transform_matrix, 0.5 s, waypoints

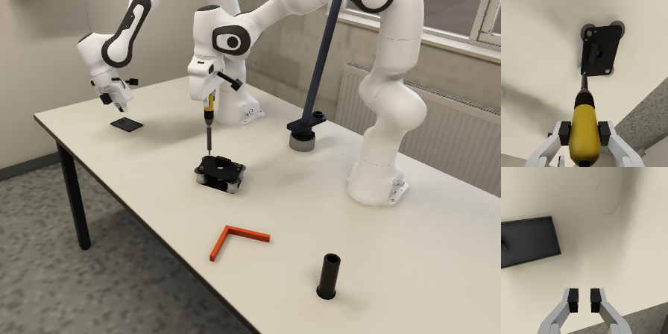R 498 -485 117, -25 29 -92, -6 95 31, 14. L 392 -79 267, 0 0 -100, 87 49 0, 31. Camera 1165 944 818, -58 -62 -53, -74 67 4
right matrix: -0.967 -0.064 -0.246 0.498 -0.136 0.947 0.290 -0.485 0.215 0.314 -0.925 0.117; gripper: 0.014
left matrix: -0.494 0.869 -0.001 0.392 0.869 0.494 0.003 -0.079 0.003 0.001 -1.000 0.267; gripper: 0.031

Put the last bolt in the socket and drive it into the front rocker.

right matrix: -0.909 -0.416 -0.030 0.461 -0.417 0.908 0.034 -0.586 0.013 0.044 -0.999 0.068
left matrix: -0.494 0.869 0.000 0.393 0.869 0.494 0.003 -0.079 0.003 0.002 -1.000 0.268; gripper: 0.000
